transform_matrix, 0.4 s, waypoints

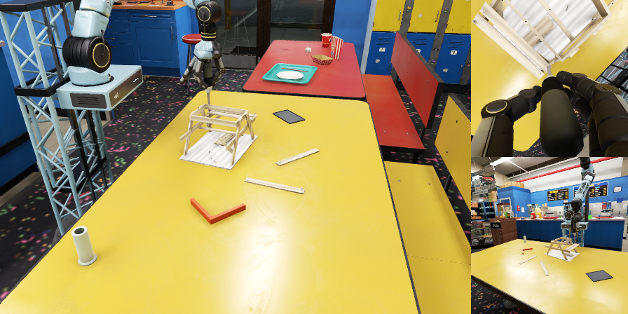R 495 159 244, -5 -1 -100, -88 -47 5, 23, tips 0 -20 175, 30 19 177, 0 26 178, -30 107 171. Base. Camera 826 -1326 729, -12 86 -49, 99 14 -1
matrix: 0.469 -0.882 -0.054 0.495 -0.883 -0.469 -0.014 0.159 -0.013 0.054 -0.998 0.244; gripper: 0.023; thumb: 0.000 -0.020 0.175; index: 0.030 0.019 0.177; middle: 0.000 0.026 0.178; ring: -0.030 0.107 0.171
base: 0.000 0.000 0.000

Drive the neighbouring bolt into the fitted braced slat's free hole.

matrix: 0.469 -0.882 -0.054 0.495 -0.883 -0.469 -0.015 0.159 -0.012 0.055 -0.998 0.244; gripper: 0.009; thumb: 0.000 0.004 0.165; index: 0.030 0.000 0.169; middle: 0.000 0.005 0.170; ring: -0.030 0.108 0.170
